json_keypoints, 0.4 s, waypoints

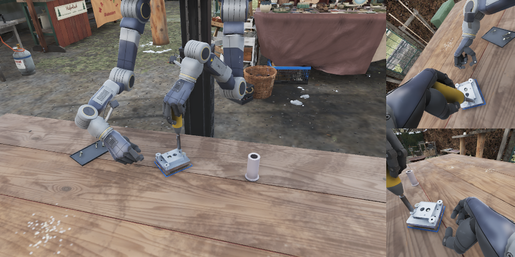R 515 -52 55, -43 51 -74, 77 64 0, 11, tips 17 28 107, 17 66 108, 6 43 74, -10 40 66, -22 39 59. L 441 69 185, -4 5 -100, -87 50 6, 28, tips 17 -24 124, 24 -68 125, 6 -67 125, -11 -43 56, -22 -42 51. Base. Camera 1216 359 662, -81 -24 -54, -26 96 -4
{"right": {"points": [566.4, -113.2, 144.7, 503.0, -61.8, 55.4, 527.0, -41.8, 55.4], "thumb": [17.1, 28.3, 106.7], "index": [17.4, 65.7, 107.8], "middle": [6.0, 43.4, 74.5], "ring": [-9.7, 40.3, 65.6], "little": [-21.5, 39.3, 59.2]}, "left": {"points": [445.6, 63.6, 304.4, 420.2, 80.9, 186.0, 461.9, 57.1, 183.3], "thumb": [16.7, -24.3, 124.2], "index": [23.9, -67.9, 125.0], "middle": [6.4, -66.9, 124.8], "ring": [-10.5, -42.5, 55.9], "little": [-21.7, -41.6, 50.6]}, "base": [0.0, 0.0, 0.000]}

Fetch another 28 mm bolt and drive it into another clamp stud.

{"right": {"points": [566.4, -112.7, 144.9, 503.4, -61.2, 55.4, 527.6, -41.3, 55.3], "thumb": [16.9, 28.1, 106.7], "index": [16.9, 65.7, 107.7], "middle": [5.9, 43.6, 73.9], "ring": [-9.8, 39.3, 64.6], "little": [-21.4, 39.3, 59.3]}, "left": {"points": [445.8, 65.1, 299.4, 425.3, 77.7, 180.7, 454.5, 60.9, 178.6], "thumb": [19.9, -55.4, 113.2], "index": [21.7, -52.2, 120.2], "middle": [5.2, -54.4, 119.3], "ring": [-10.7, -42.8, 55.6], "little": [-20.9, -40.7, 51.3]}, "base": [0.4, -0.1, 0.000]}
